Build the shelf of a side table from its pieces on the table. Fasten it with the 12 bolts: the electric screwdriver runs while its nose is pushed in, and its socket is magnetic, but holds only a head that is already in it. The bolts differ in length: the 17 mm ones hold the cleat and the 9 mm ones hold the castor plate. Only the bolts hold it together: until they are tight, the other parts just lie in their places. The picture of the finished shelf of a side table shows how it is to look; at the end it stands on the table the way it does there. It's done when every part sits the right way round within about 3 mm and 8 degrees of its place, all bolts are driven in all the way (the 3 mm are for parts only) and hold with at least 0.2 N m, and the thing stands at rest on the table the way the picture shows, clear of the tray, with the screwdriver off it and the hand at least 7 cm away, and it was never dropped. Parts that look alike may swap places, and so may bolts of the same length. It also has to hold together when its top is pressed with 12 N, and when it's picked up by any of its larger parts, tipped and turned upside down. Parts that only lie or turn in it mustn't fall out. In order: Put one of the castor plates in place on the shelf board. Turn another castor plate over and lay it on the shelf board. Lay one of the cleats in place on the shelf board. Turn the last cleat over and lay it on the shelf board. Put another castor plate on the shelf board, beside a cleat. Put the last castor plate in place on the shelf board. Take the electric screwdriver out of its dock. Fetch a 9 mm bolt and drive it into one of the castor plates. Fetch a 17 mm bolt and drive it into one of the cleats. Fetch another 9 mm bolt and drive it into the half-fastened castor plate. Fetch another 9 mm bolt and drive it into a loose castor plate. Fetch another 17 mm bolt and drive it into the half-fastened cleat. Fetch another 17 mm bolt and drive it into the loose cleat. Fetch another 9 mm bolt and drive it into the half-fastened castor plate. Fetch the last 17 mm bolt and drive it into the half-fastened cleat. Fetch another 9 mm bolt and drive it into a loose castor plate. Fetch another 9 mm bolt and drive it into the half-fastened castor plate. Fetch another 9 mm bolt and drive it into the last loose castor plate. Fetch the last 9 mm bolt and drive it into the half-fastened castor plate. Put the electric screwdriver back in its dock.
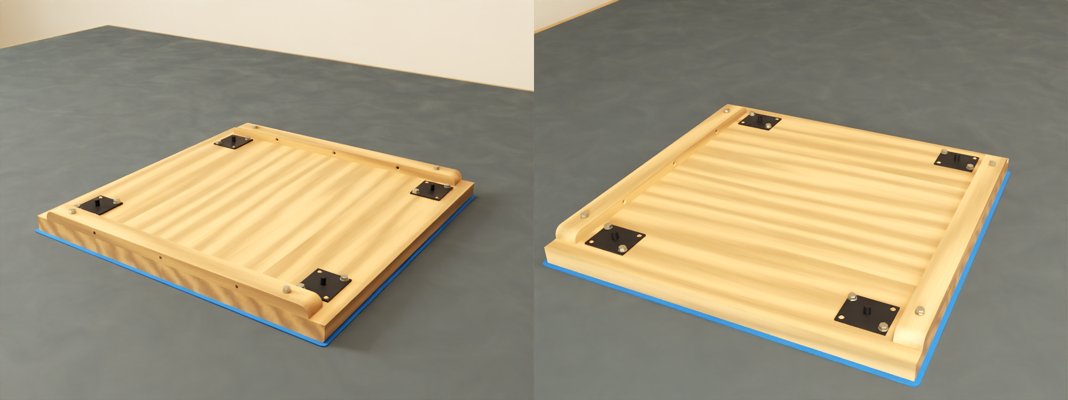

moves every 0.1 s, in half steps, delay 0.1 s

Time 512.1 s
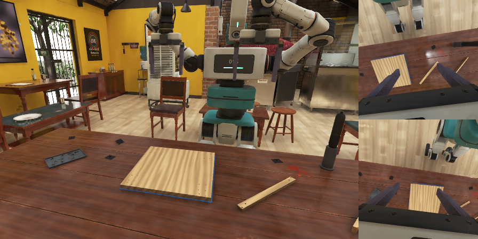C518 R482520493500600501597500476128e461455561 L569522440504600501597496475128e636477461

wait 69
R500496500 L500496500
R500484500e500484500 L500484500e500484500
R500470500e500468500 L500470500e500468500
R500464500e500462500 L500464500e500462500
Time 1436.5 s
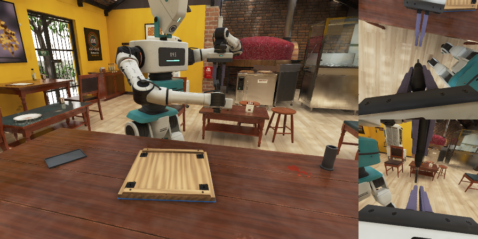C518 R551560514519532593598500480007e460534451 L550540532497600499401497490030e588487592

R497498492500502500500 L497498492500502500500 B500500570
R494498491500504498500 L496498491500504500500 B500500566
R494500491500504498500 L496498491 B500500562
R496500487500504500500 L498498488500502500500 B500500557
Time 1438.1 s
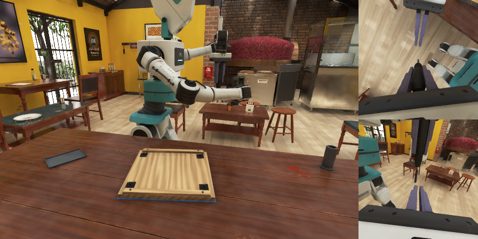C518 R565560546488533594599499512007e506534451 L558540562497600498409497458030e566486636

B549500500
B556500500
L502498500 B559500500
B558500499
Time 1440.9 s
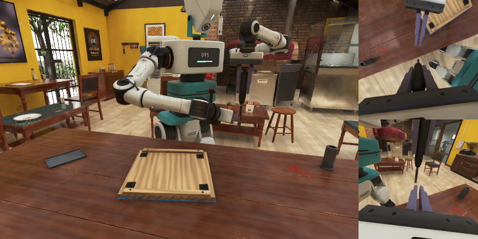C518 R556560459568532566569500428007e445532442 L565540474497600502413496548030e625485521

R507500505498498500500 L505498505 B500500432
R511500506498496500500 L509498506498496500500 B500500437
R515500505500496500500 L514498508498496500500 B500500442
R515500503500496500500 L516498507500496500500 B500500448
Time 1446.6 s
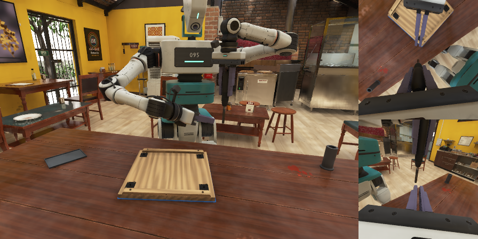C518 R532560451582532548551499414007e422534468 L545540464497600502426497568030e616486485

L533500492
L554500484500502500500
L571500477
L584498473500502500500e546500542
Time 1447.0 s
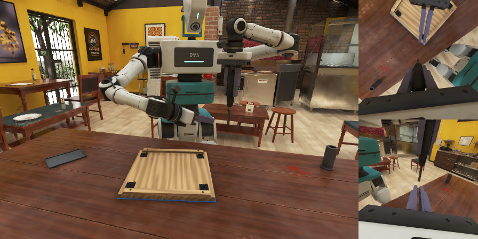C518 R532560451582532548550499414007e422534468 L552540462497600502427496568030e621488489

L590498470500504498500e545490547
L592500467
L592504469500502498500
L598504468500502498500
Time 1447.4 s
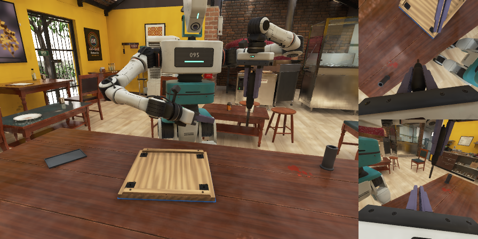C518 R532560451582532548550499414007e422534468 L572541455497600502428497570030e630488498

L600502470500504500500
L599504472e524506534
L599504472498502498500
L601502472498502498500
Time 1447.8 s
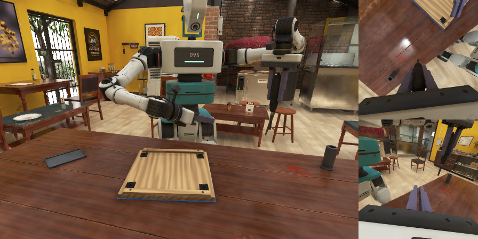C518 R532560451582532548550499414007e422535468 L594542449497600503430496571030e637491506

L603504473500504498500
L600506470
L596506469498502498500
L594506467498504498500
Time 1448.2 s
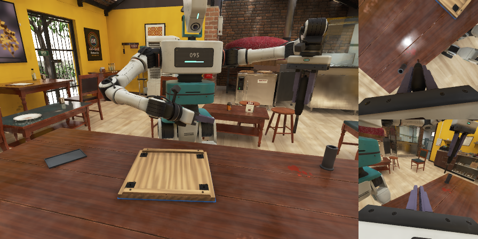C518 R532560451582532548550499414007e422535468 L617544442497600502432496573030e639493510

L592504467
L588502468500502498500
L578508472
L561522479497502496500
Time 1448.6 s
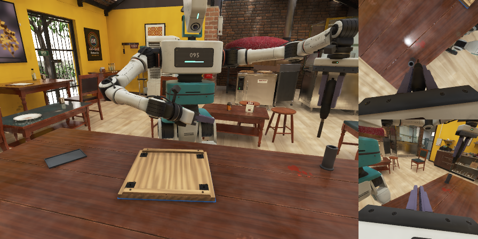C518 R532560451582532548550499414007e422535468 L638545436497600502433496574030e637493506

L542536486
L523546492
L508550497
L502550500500500500500
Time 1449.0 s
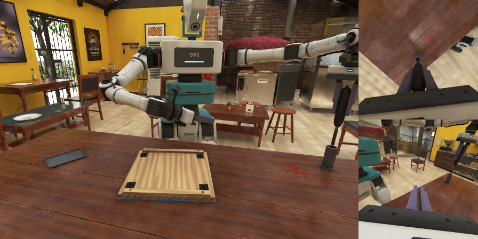C518 R532560451582532548550499414007e422535468 L648553432498600502434498575030e636496504

L500548500
L498544500e503510504
L496540501
L498536498
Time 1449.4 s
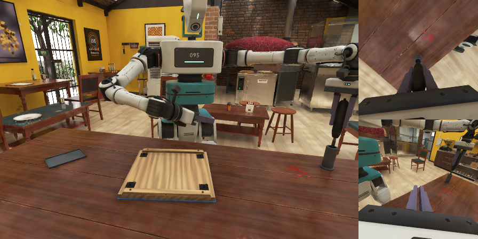C518 R532560451582532548551499414007e422535468 L648565433499600502434498575030e637500505

L500536500
L500532500
L498522500
L498514502
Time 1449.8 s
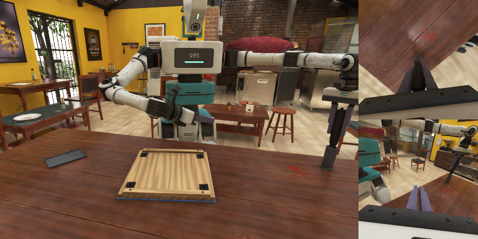C518 R532560451582532548551499414007e422535468 L648573432498600502434498575030e637503505

L500510502
L500506500
L500502502
L500500502
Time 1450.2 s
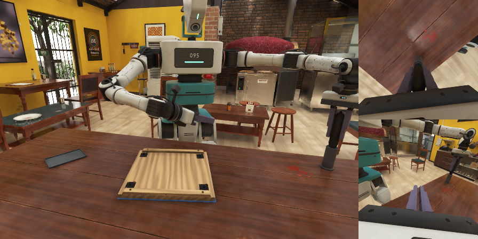C518 R532560451582532548550499414007e422535468 L648576432498600501434498575030e637504505

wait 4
L500502502502500500526
hold
hold
hold
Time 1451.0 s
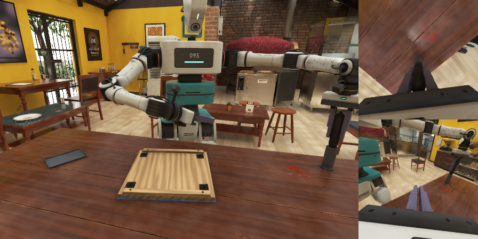C518 R532560451582532548551499414007e422535468 L648576432498600501434498575030e637504505

hold
hold
hold
L500492500
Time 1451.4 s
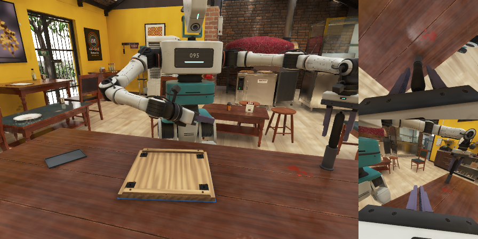C518 R532560451582532548551499414007e422535468 L648576432498600502434498575056e637504505

L500480500
L500462500
L500446500
L498436500
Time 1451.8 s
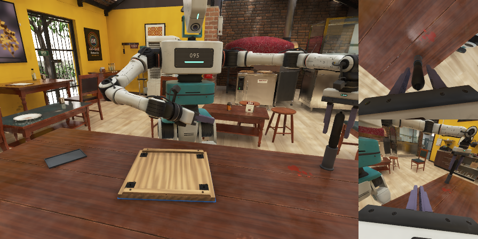C518 R532560451582532548551499414007e422535468 L648572432498600502434498575056e637502505

L498430500
L498424500
L500422502
L501430504
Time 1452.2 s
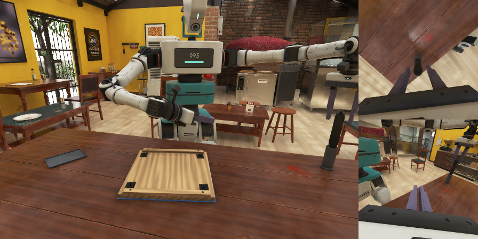C518 R532560451582532548551499414007e422535468 L648556433498600502434498575056e636496504

L503440504500500500500
L502458502
L500474500
L498488500
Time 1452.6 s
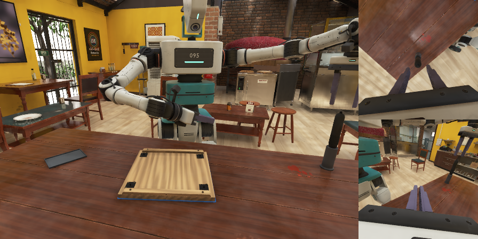C518 R532560451582532548551499414007e422535468 L648543433498600501434498575056e635491504

hold
hold
hold
hold
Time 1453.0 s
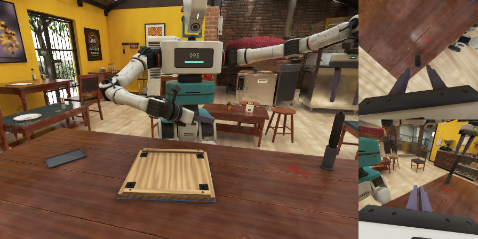C518 R532560451582532548551499414007e422535468 L648541433499600501434498575056e635490503

hold
hold
hold
hold
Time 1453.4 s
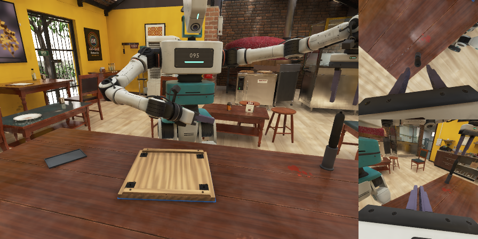C518 R532560451582532548551499414007e422535468 L648541433499600502434498575056e635490503

hold
hold
hold
hold
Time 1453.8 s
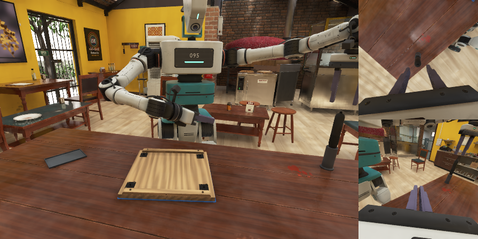C518 R532560451582532548551499414007e422535468 L648541433499600502434498575056e635490503

done
